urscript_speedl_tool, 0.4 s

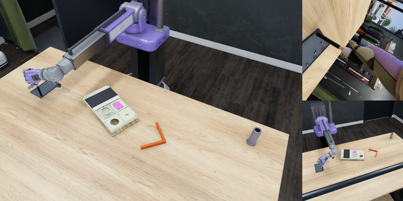R -677 881 1080, -50 30 81, -82 13 -55, 0, tips 65 96 79, 21 46 88, 5 37 83, -11 35 79, -28 40 74. Base. Camera 1021, 1 71 71, 100 -1 0

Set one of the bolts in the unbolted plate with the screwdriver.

speedl(in_tool([-0.015, -0.007, 0.005, 0.00, 0.07, 0.03]), a=5)
rq_move(255)
set_thumb([0.000, 0.000, 0.000])
set_index([0.000, 0.000, 0.000])
set_middle([0.000, 0.000, 0.000])
set_ring([0.000, 0.000, 0.000])
set_little([0.000, 0.000, 0.000])
set_base([0.000, 0.000, 0.000])
